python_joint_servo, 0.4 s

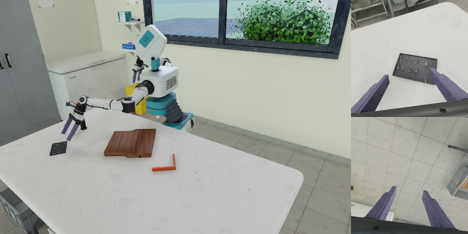R joints 92 52 -65 118 -95 104 -117, 459 -221 143, 34 0 -94, 0 100 0, 66. L joints 85 113 -81 101 -121 71 59, 305 767 85, 26 58 -77, 91 -40 0, 104. Torso joints 188. Base. Camera -1022 1663 875, 44 -78 -44, -88 -47 -4
right.servo_j([1.605, 0.902, -1.140, 2.063, -1.659, 1.817, -2.036])
right.gripper.move(0.066)
left.servo_j([1.490, 1.967, -1.421, 1.759, -2.112, 1.246, 1.029])
left.gripper.move(0.104)
torso.move(0.188)
base.move(0.000, 0.000, 0.000)

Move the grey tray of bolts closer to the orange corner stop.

right.servo_j([1.605, 0.901, -1.140, 2.062, -1.659, 1.818, -2.036])
left.servo_j([1.481, 1.851, -1.409, 1.497, -1.983, 1.162, 0.754])
left.gripper.move(0.084)
